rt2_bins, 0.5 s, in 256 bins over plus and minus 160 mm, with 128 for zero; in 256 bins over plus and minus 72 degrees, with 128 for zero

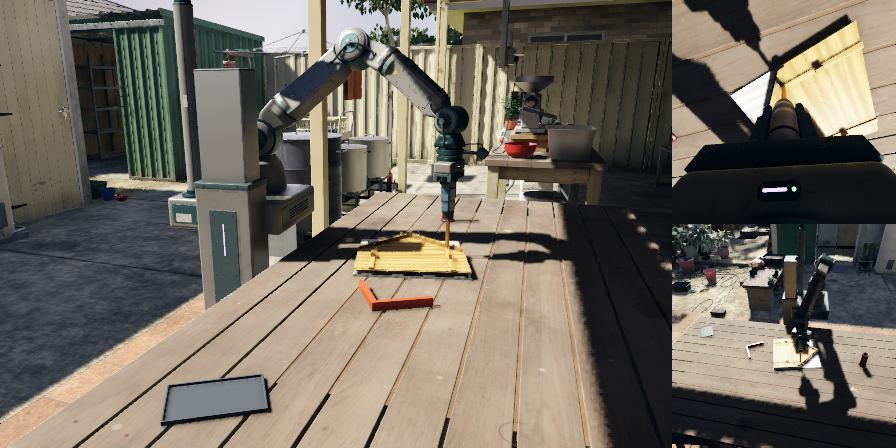R -25 -570 142, 0 -1 -100, -97 25 0, 32. Base. Camera -1405 -669 451, 93 28 -25, 28 -96 -1

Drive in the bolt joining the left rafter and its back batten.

0 128 128 128 128 128 128 204 128 128 128
